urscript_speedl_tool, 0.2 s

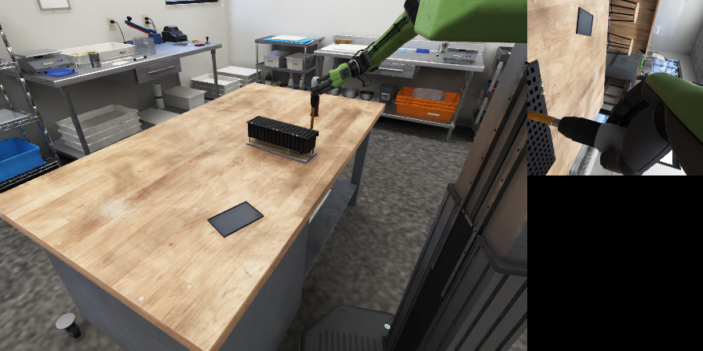R 200 330 1134, -79 47 40, -46 -1 -89, 26, tips 14 27 124, 24 69 126, 7 67 125, -10 43 56. Base. Camera 606, 0 54 84, 100 0 0

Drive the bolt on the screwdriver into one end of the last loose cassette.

speedl(in_tool([0.005, 0.004, 0.003, 0.02, -0.03, 0.03]), a=5)
rq_move(224)
set_thumb([0.000, 0.000, 0.000])
set_index([0.000, 0.000, 0.000])
set_middle([0.000, 0.000, 0.000])
set_ring([0.000, 0.000, 0.000])
set_base([0.000, 0.000, 0.00])
